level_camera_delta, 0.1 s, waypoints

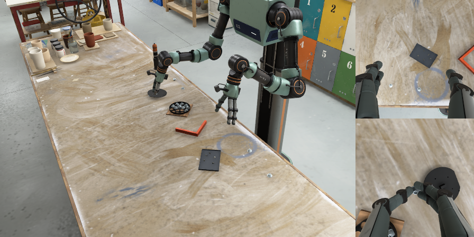R -199 1033 1806, -33 94 7, -5 -9 100, 4, tips 0 -12 145, 12 6 146, -12 13 147. L 156 851 1243, -27 93 -26, -32 16 93, 126, tips 0 75 145, 12 -74 147, -12 -74 147. Base. Camera 1108, -3 57 82, 100 6 0

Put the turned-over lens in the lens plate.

R499501501500500499499t500501500i500501501m500498499 L499500501501499500500 B493523500
